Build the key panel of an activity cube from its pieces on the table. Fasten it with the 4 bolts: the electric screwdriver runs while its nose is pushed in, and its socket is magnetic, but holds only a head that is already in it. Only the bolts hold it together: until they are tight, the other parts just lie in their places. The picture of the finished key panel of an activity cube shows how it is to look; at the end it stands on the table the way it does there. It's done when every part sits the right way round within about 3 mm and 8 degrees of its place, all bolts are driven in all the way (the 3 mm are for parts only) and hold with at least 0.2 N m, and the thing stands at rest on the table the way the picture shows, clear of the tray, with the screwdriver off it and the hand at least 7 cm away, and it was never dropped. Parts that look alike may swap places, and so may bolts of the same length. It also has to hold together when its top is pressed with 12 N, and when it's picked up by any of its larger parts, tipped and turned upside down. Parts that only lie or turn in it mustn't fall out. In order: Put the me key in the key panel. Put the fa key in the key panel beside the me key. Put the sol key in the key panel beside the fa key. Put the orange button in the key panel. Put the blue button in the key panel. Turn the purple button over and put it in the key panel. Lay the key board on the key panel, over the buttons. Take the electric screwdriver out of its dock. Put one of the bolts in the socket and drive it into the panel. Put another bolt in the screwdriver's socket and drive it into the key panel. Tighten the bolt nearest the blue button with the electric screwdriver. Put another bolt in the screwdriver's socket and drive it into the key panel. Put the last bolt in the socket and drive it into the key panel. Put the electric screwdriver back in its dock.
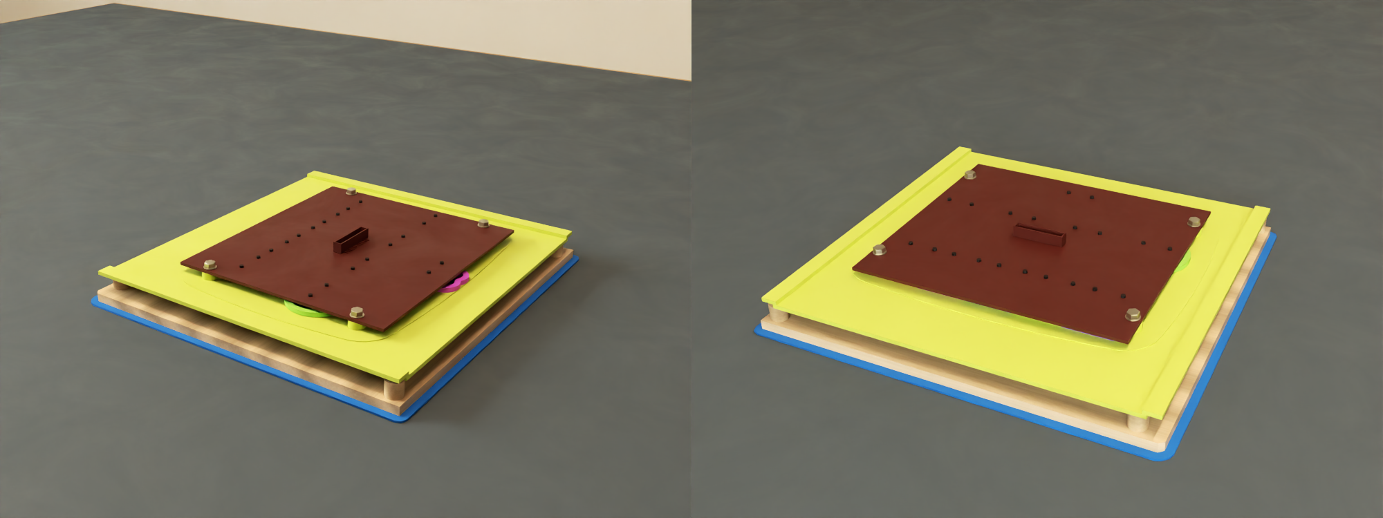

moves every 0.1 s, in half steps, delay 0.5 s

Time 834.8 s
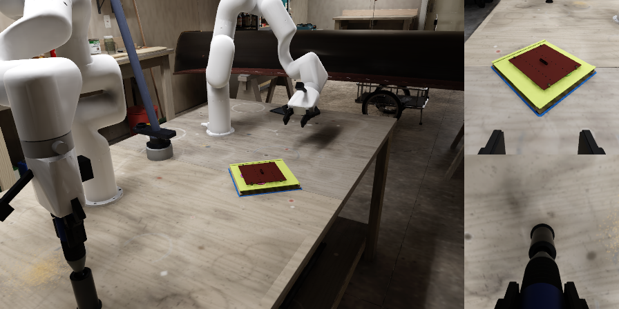C523 R422598389500600499426500567037e397502486 L551611575453544424415500552060e509506639

R500502500
R500508500
R500512500
R500512500
R500510500
R500512500
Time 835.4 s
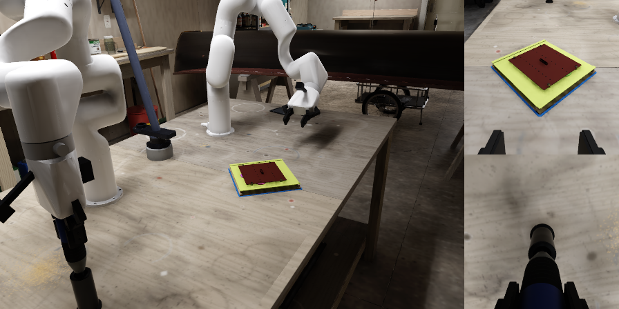C523 R422598388500600499426501567037e397502487 L551611575453544424415500552060e509506639

R500508500
R500504500
hold
hold
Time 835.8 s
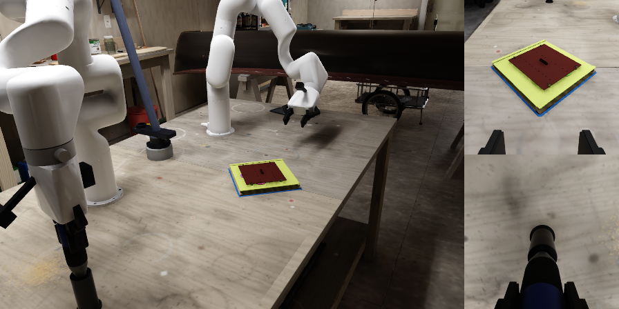C523 R422601389500600499426500567037e398502486 L551611575453544424415500552060e509506639

hold
hold
hold
hold
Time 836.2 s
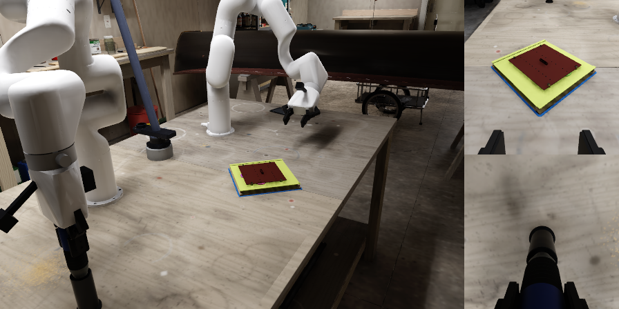C523 R422603388500600500426500567037e398502485 L551611575453544424415500552060e509506639

R500500500500500500515
R500500500500500500512
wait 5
R500494500
R500484500500500500503
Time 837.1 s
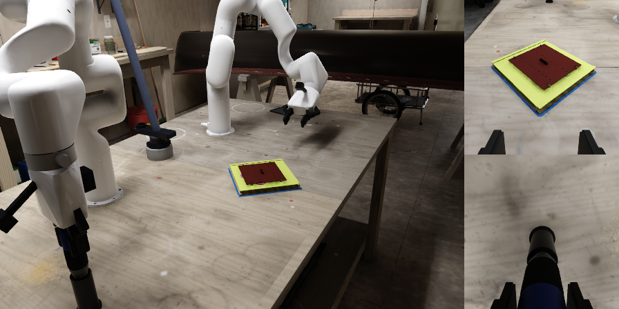C523 R422603388500600499426500567049e398502485 L551611575453544424415500552060e509506639

R502468499
R502458499500500500505
R502444499
R500440500
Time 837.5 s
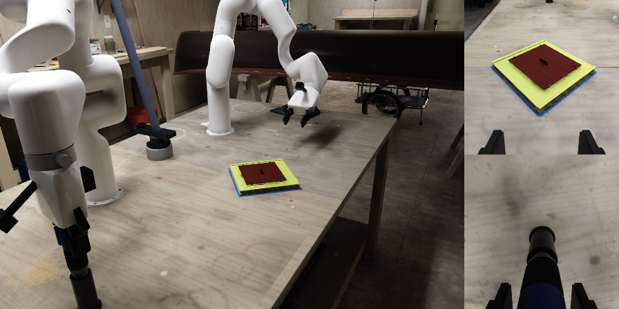C523 R422602389500600500426500567049e398502485 L551611575453544424415500552060e509506639

R500442500
R500450500
R500464500
R500476500500500500505
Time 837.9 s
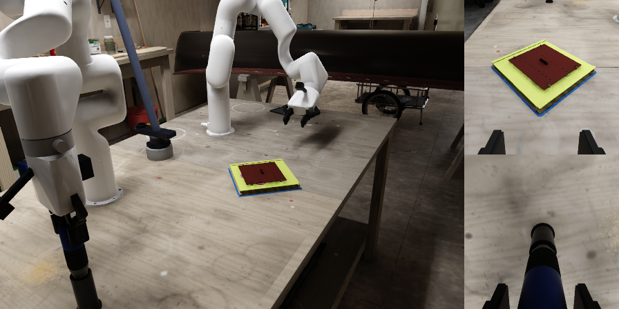C523 R423594388500600499426501567054e396502488 L551611575453544424415500552060e509506639

hold
R499496498
hold
hold
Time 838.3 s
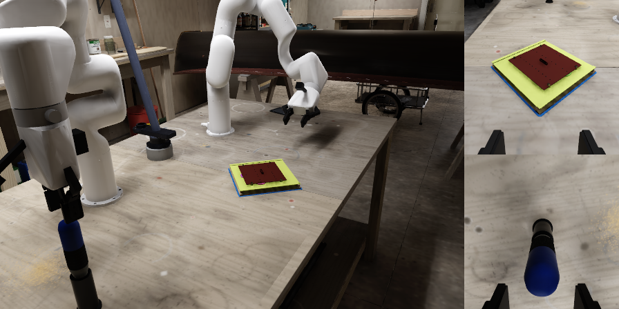C523 R423583388500600499426501567054e393501490 L551611575453544424415500552060e509506639

R500500500500500500497
hold
hold
hold
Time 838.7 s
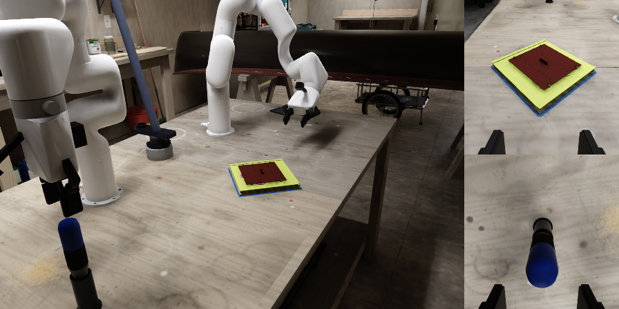C523 R423582388500600499426501567059e393501490 L551611575453544424415500552060e509506639

hold
hold
hold
hold
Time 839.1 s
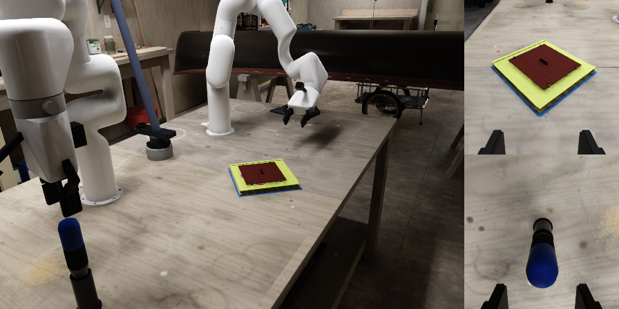C523 R423582388500600499426501567056e393501490 L551611575453544424415500552060e509506639

hold
hold
hold
hold
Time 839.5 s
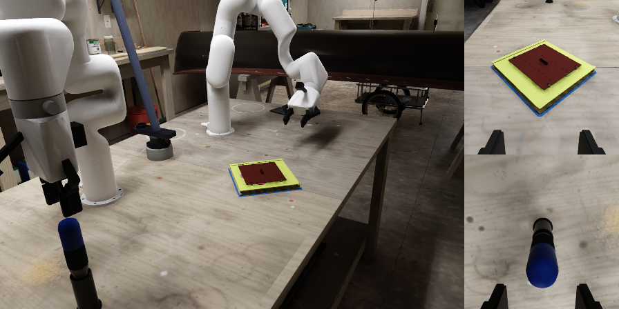C523 R423582388500600499426501567056e393501490 L551611575453544424415500552060e509506639

hold
hold
hold
hold
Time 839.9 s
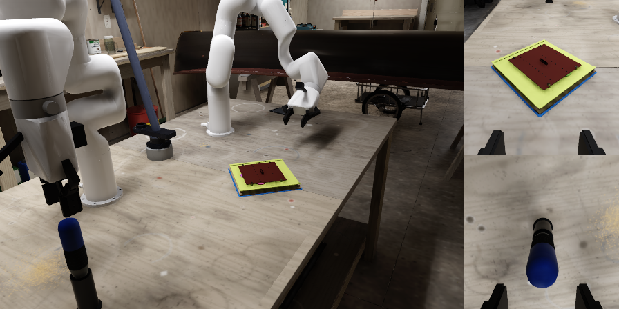C523 R423582388500600499426501567056e393501490 L551611575453544424415500552060e509506639

done
